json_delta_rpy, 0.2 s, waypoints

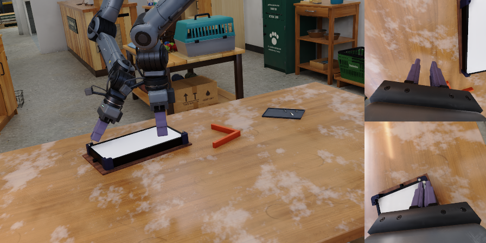R 423 4 63, 56 -15 -82, -27 -96 -1, 6. L 346 324 153, 0 0 -100, -49 -87 0, 28. Base. Camera 910 1292 583, -51 -78 -35, -81 58 -10

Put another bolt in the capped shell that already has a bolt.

{"right": {"position": {"x": 1.1, "y": -0.8, "z": -1.0}, "grip": 0.04}, "left": {"position": {"x": 0.1, "y": -0.2, "z": -0.1}}, "base": {"forward": -0.1, "left": -0.1, "turn_left": 0.0}}
